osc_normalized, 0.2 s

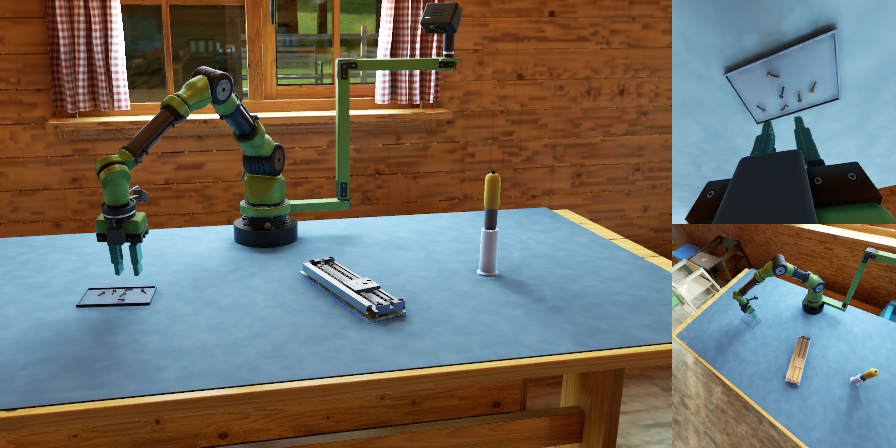R 327 -330 54, -17 5 -98, -28 -96 0, 30. Camera 1844 -194 570, -94 20 -28, 20 98 0

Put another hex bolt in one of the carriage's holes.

[-0.004, -0.124, -0.053, -0.009, -0.044, 0.063, 0.36]
